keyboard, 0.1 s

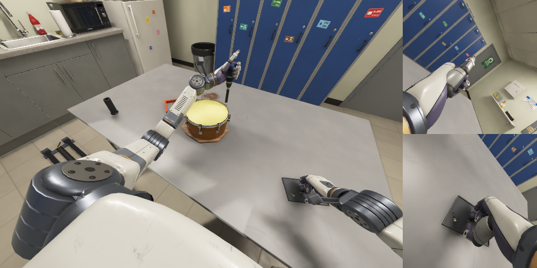R 403 554 186, 0 100 0, 16 0 99, 5, tips 17 33 107, 18 62 108, 6 43 74, -10 40 66, -21 39 60. L 192 244 606, 95 -12 -30, -27 17 -95, 0, tips 66 -95 80, 21 -39 72, 5 -38 70, -11 -35 68, -28 -39 70. Base. Head 32 48. Camera 564, 0 74 67, 100 0 0

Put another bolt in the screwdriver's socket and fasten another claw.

R> x1 L> f1
